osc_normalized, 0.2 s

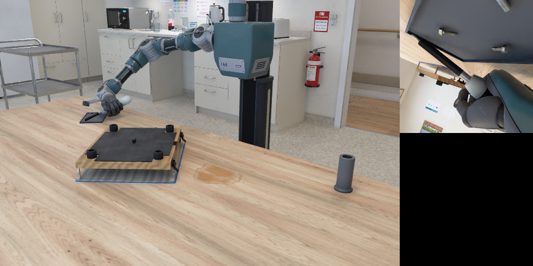R 479 -340 83, 48 70 52, 4 58 -81, 0, tips 35 64 103, 20 38 67, 5 37 67, -9 33 62, -22 32 59. Base. Camera 1320 997 472, -68 -66 -32, -69 72 -1

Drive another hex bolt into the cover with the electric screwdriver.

[-0.007, 0.004, 0.038, 0.000, 0.000, 0.000, 1.00, 0.000, 0.000, 0.000, 0.000, 0.000, 0.000, 0.000, 0.000, 0.000, 0.000, 0.000, 0.000, 0.000, 0.000, 0.000, 0.000, 0.000, 0.000]
